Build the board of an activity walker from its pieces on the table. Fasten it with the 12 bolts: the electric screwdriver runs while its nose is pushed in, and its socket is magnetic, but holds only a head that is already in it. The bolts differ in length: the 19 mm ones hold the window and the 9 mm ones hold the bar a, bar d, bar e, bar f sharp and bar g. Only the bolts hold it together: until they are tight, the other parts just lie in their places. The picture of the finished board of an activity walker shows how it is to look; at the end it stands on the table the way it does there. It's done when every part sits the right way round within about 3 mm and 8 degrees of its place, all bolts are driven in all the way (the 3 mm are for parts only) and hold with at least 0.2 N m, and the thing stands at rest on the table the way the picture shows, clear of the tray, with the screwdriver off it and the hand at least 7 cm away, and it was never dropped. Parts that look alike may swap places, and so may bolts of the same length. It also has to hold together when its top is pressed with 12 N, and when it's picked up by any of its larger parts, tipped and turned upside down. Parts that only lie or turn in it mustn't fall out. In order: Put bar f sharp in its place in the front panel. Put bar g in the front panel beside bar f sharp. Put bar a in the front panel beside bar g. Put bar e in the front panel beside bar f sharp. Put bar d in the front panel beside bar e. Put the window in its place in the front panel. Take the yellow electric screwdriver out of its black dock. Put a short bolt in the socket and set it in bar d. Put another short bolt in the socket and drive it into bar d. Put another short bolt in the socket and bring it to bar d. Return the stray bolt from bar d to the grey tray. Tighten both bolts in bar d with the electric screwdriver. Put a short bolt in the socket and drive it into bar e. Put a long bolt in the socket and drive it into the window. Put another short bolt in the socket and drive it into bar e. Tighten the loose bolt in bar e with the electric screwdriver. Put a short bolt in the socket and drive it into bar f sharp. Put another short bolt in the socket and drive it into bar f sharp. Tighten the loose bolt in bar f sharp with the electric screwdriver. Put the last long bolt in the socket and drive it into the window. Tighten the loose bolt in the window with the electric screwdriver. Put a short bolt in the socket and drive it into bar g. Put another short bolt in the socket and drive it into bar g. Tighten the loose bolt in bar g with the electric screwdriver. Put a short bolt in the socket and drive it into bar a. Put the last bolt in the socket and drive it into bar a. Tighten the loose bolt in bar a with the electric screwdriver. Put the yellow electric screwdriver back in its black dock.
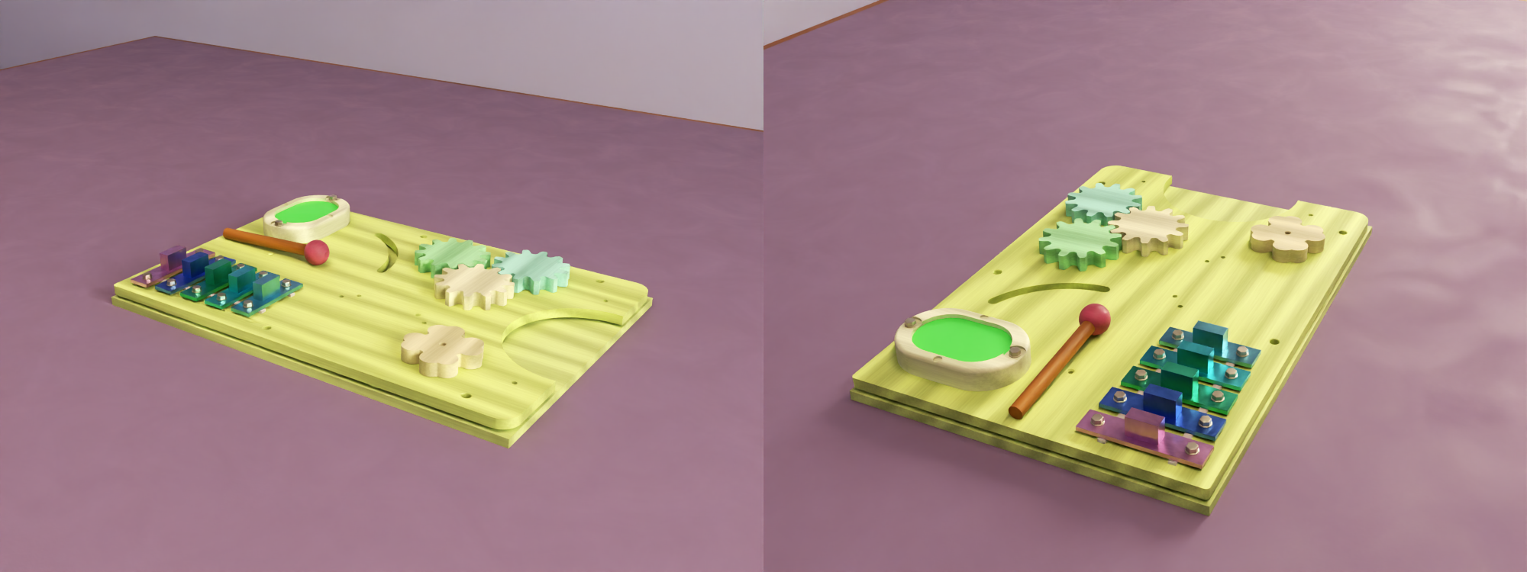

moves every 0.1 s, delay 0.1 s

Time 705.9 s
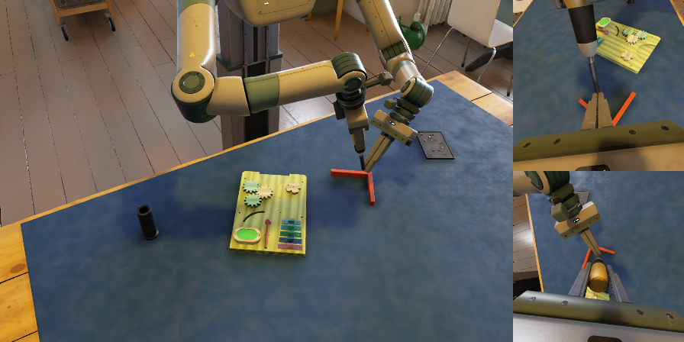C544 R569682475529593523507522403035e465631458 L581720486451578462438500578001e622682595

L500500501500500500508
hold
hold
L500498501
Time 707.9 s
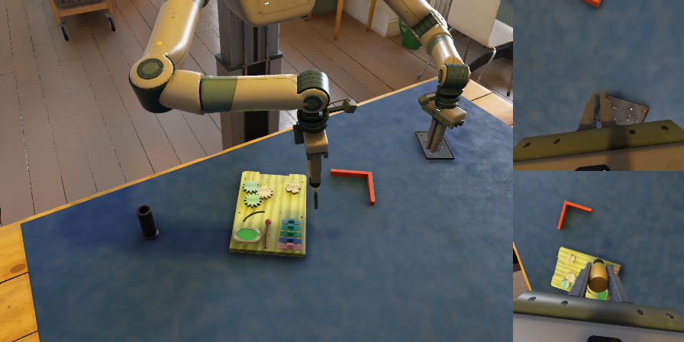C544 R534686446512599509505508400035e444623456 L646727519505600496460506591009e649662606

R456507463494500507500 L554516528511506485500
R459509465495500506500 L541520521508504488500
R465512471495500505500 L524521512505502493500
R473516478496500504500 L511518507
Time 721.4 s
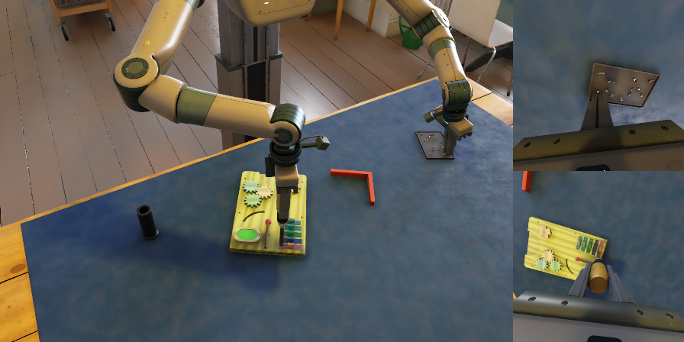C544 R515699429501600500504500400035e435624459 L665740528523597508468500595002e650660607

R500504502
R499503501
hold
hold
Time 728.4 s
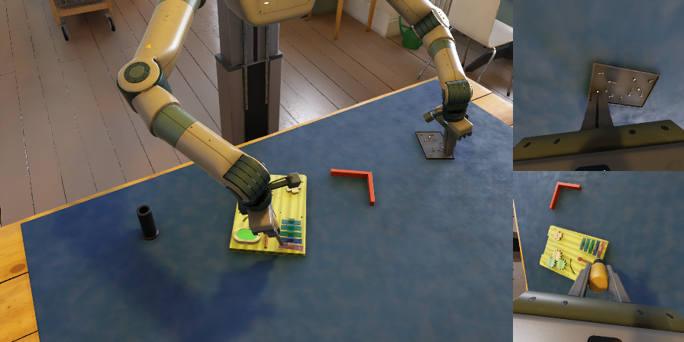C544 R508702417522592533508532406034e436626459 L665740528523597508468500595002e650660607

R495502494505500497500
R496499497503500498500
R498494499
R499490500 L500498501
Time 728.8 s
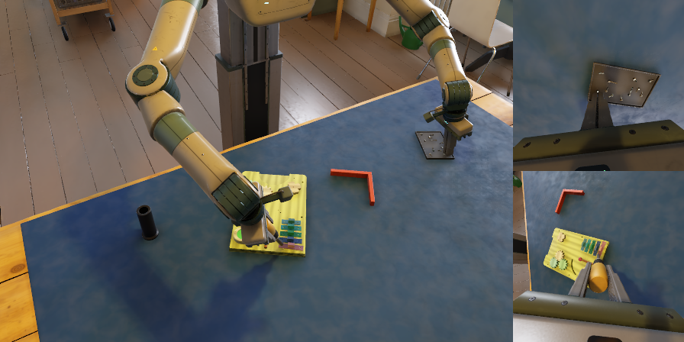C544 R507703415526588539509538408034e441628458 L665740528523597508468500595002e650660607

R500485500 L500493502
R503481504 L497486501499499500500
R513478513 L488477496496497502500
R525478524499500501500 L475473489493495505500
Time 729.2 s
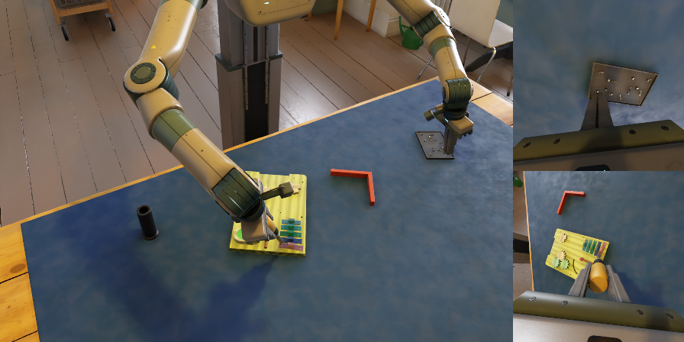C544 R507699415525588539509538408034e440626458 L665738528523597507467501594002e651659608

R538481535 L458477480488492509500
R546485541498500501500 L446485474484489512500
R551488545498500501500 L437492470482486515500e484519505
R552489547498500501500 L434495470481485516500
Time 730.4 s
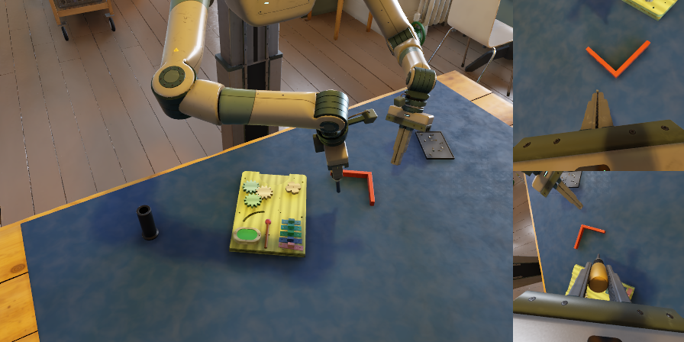C544 R553687455521592533507532405034e455627456 L608728501481590460426514566002e632678612

R544492541 L439491470488489521500
R537493535499500500500 L446491473490490519500
R526494525499500500500 L458493478492493514500
R516496516 L471494483495496509500
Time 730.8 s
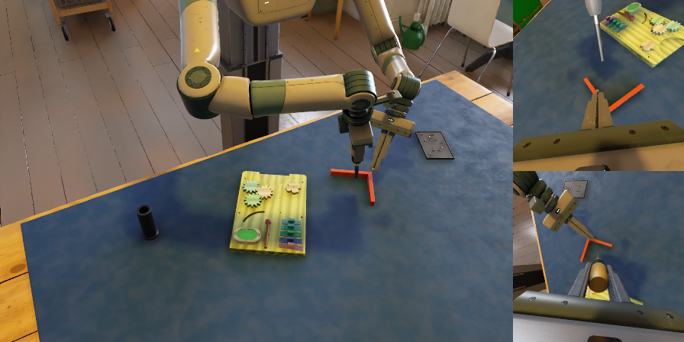C544 R568685468520593531507530405034e469628457 L589726491467578446417503555002e619686612

R508496509 L483495489497498504500
R504497505 L491496494
R502497503 L495497497
R502497503 L497498499
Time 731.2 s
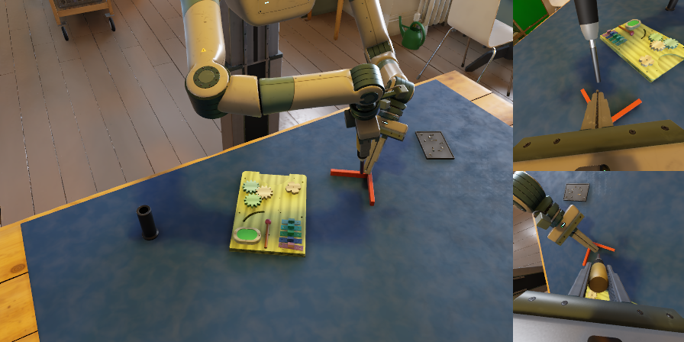C544 R571684471520593530507530405034e473628457 L583725488465574443415500553002e613689610

R502497503 L497498499
R502497503 L497498499
R502497503 L497498499
hold
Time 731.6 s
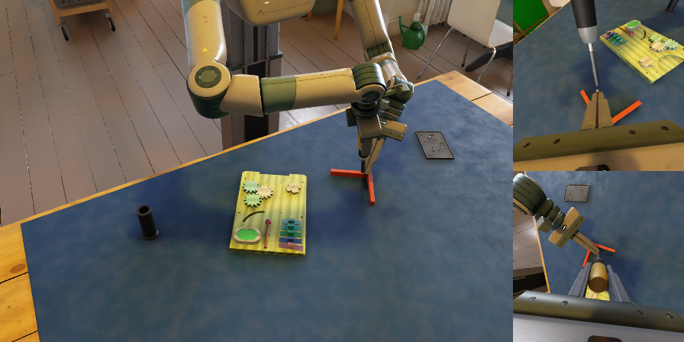C544 R572684472520593530507530405034e474628457 L582724487465574443415500553002e612689610

R501497503 L498498500
L498498500
hold
L499498500
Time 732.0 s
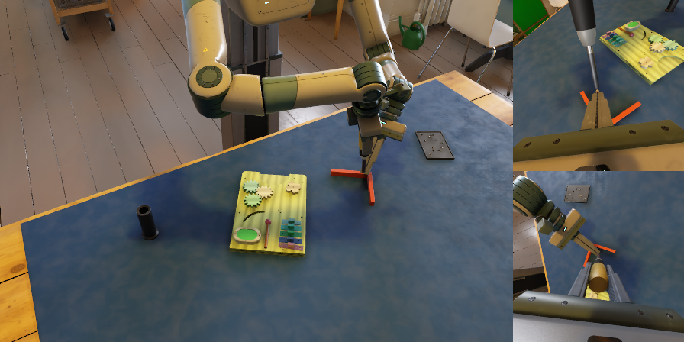C544 R573684472520593530507530405034e475628457 L582724487465574443415500553002e612689609

hold
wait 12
L499497501
L498495500
L498494499
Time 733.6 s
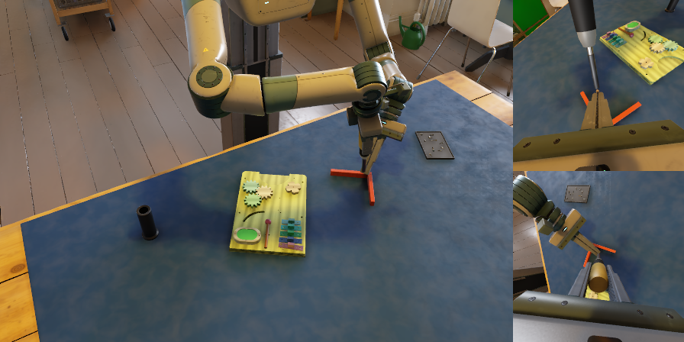C544 R573684472520593530507530405034e475628457 L582724487465574443415500553002e612689609

L498495499
L498496500501500500500
hold
L499497501
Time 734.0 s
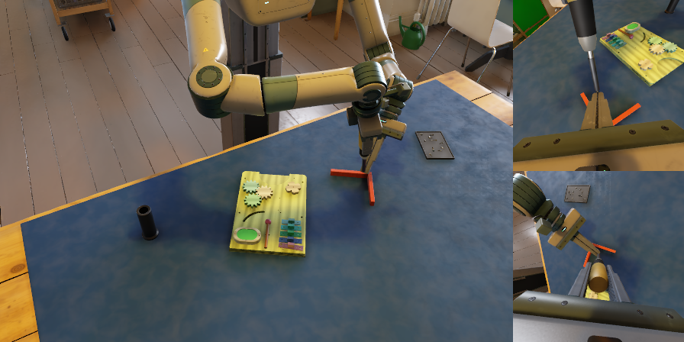C544 R573684472520593530507530405034e475628457 L581722486465574443415500553002e612689608

L499497501
hold
L498498500
hold
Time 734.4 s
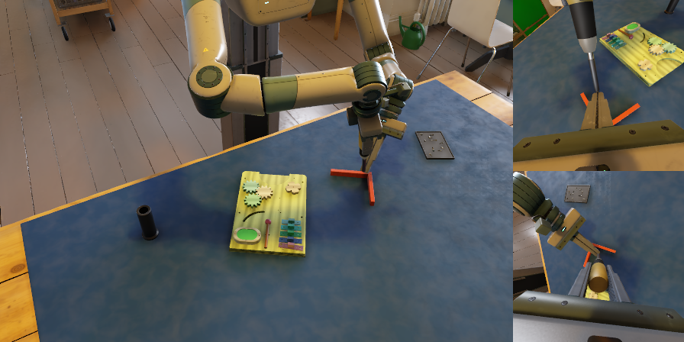C544 R573684472520593531507530405034e475628457 L581722486465575443415500553002e612689608

L498499499
L500498499
L500497500
L500497501
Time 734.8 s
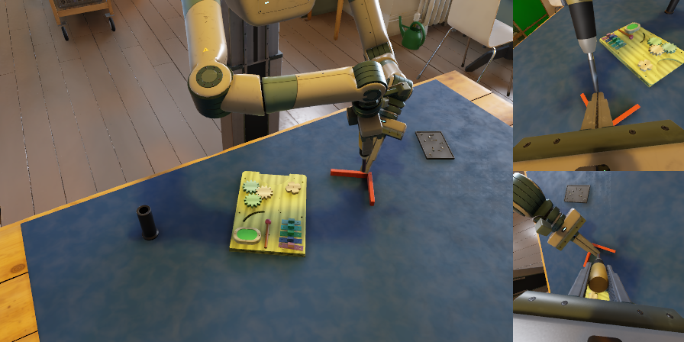C544 R573684472520593530507530405034e475627457 L581722486465575444415500553002e612689607

L499496502e504499500
L498497501
L498498500
R500500501501506502500 L499498499
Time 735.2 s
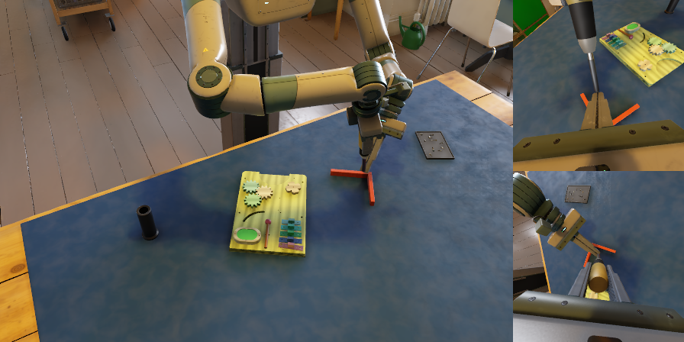C544 R573683472520593531507530405034e474628457 L581721486465575444415500553002e612689607

R500500501502515505500 L500498500
R499500502504522507500 L501497501
R499499502505526508500
R499499502506527509500
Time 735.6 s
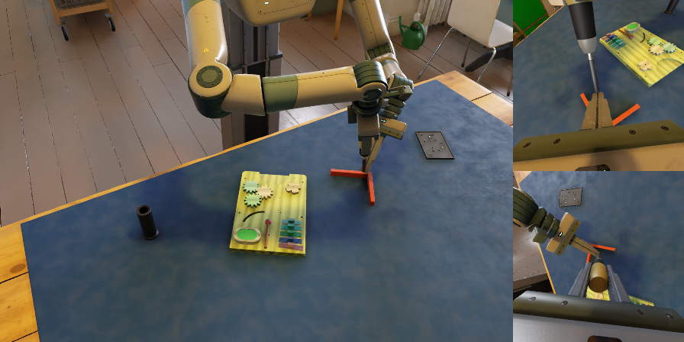C544 R573683472520593530490532406034e475627457 L581722486465575444415500553001e612689607

R499499502506528509500 L499498501
R499500501505528509500
R499500501505527509500
R500500501505527509500
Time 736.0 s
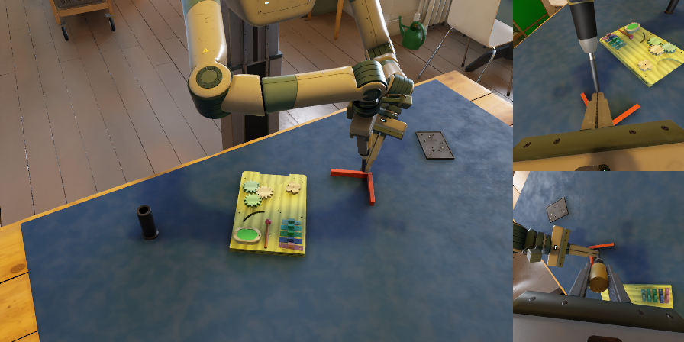C544 R572683472520593530459536416034e475628457 L581721486465575444415500553002e613689607

R500499501505527509500
R500499501505528509500
R500499501506528509500
R499499501506528509500 L499498501
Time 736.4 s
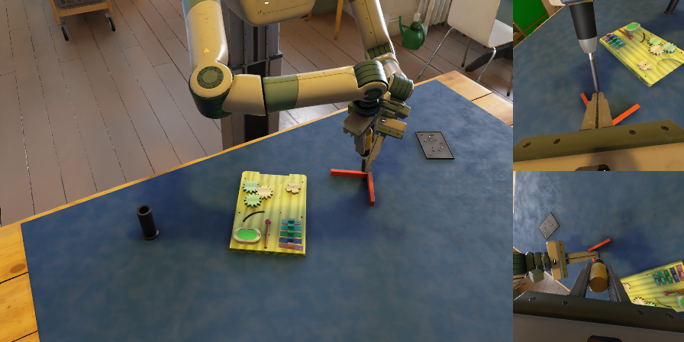C544 R572684472519594530432534435034e475628457 L581721486465575444415500553002e612689607

R499499501506527509500
R499499501505527509500
R499499501505527508500
R499499501504521507500 L499498500
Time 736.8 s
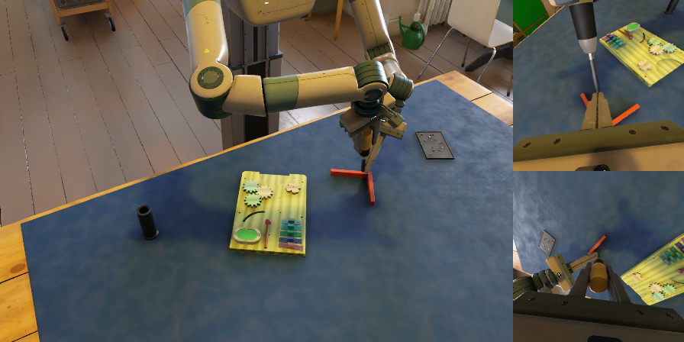C544 R572684472519594530413530461034e475628458 L581721486465575444415500553001e612689607

R499499501502513504500
hold
hold
L500498501
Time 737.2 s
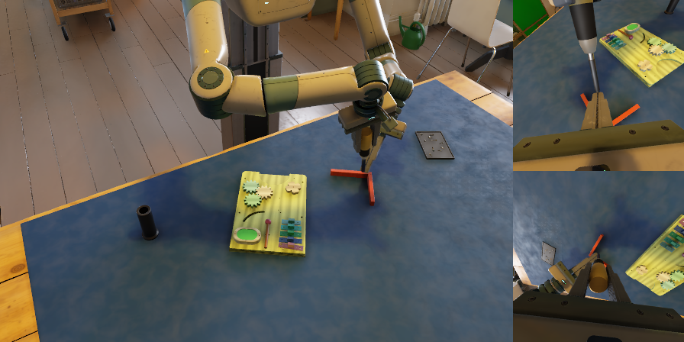C544 R572684472519594530407526476034e475628458 L581721486465575444415500553001e612689607

hold
hold
L499498501
hold
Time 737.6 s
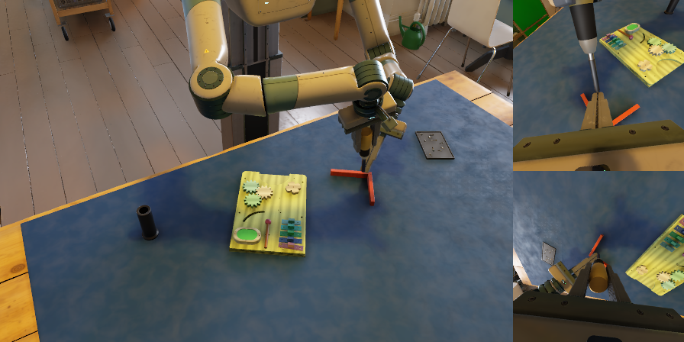C544 R572684472519594530407527476034e475628458 L581721486465575444415500553002e612689607

hold
hold
hold
L499498501499500501500
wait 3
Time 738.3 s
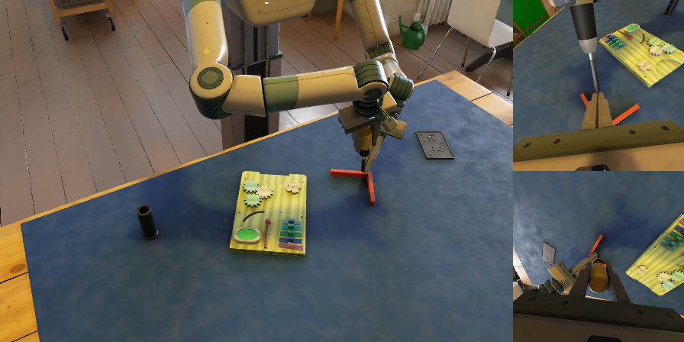C544 R572683472519594530407526476034e475628458 L581721486464574443415500553002e612689607

R500499501500499499500
R500499501498492497500
R499499501497483494500
R499499501495476492500
R499499501495473491500
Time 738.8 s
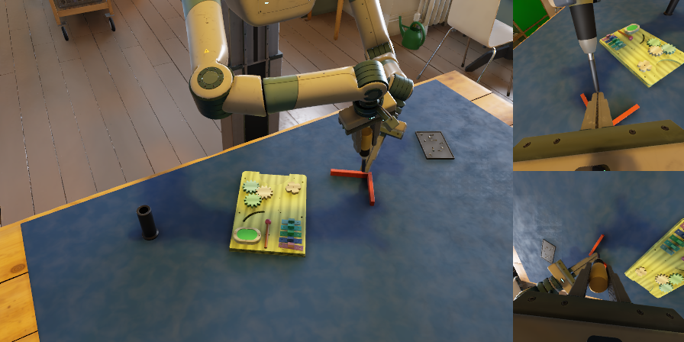C544 R572683472519594530409528469034e475628458 L581721486464574443415500553002e612689608

R499499501494471491500 L500498500
R500499501494471490500
R500499502494471490500
R500499502495472491500
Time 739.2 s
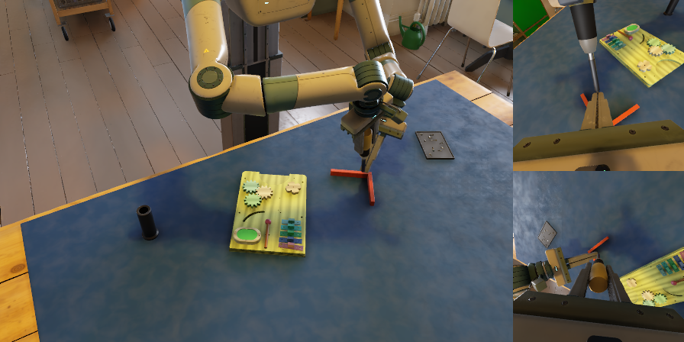C544 R572684472519594530427534441034e475628457 L581721486464574443415499553002e612689607

R500499502496479493500
hold
hold
hold
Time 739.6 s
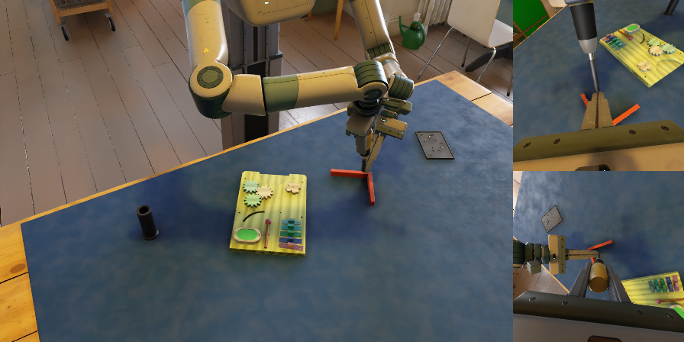C544 R573683472519593530447536423034e475628457 L581721486464574443415500553002e613689607

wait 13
L499500501
L499501501
L500502502
R499499501 L500503502
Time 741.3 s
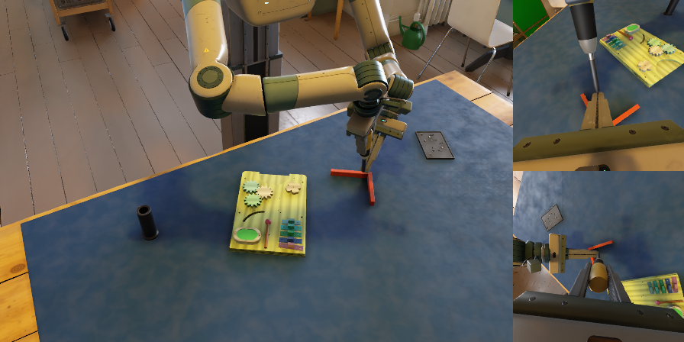C544 R573684472519593530448536422034e475628457 L581721486464574443415500553002e612689607

L500503503
L500503503
L500502502
hold
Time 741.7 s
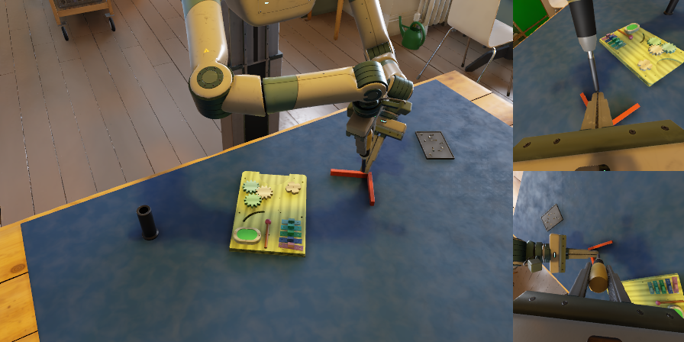C544 R573684472519593530448536423034e475628457 L581722486464574443415500553002e612689608

hold
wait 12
L499498500
L498497499500500499500
L498496499
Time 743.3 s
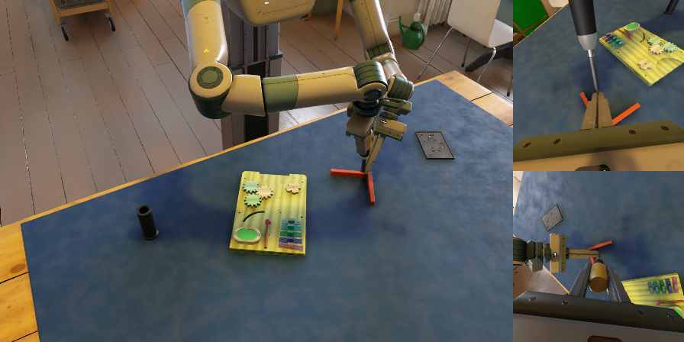C544 R573684472519593530448536423034e475628457 L581723486464574443415500553002e612689608

hold
L499497500
hold
L499497500
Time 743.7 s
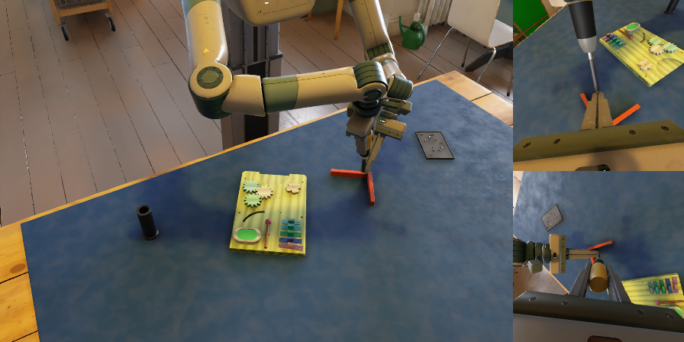C544 R573684472520593530448536423034e475628457 L581722486465574443415500553002e612689608

hold
L499498500
L499499499
hold
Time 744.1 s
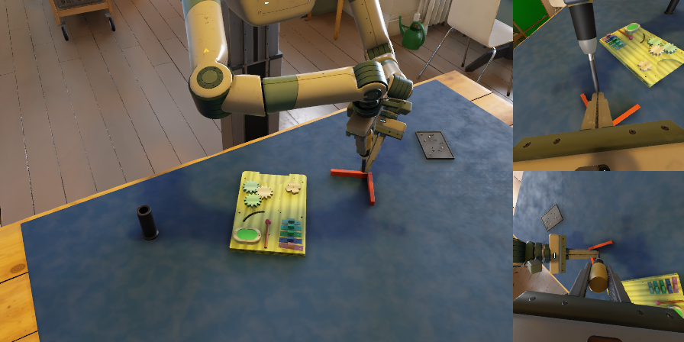C544 R573684472519593530448536423034e475628457 L581722486465574443415500553002e612689607

L500498501
L500497502
L499497503
L498497502
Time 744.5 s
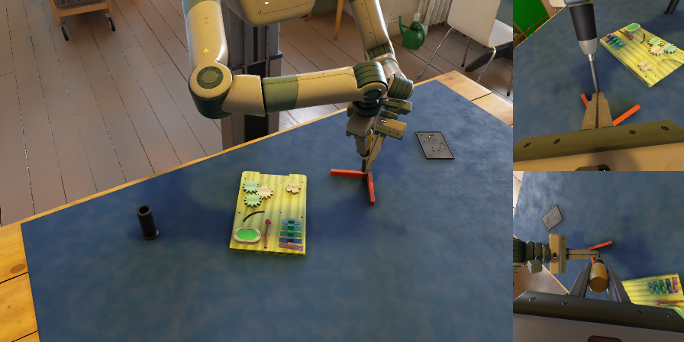C544 R573684472520593530448536423034e475628457 L581721486465574443415500553002e612689607

L498498500
R499499500501507502500
R500499500502515505500 L500498500
R500499501504523507500
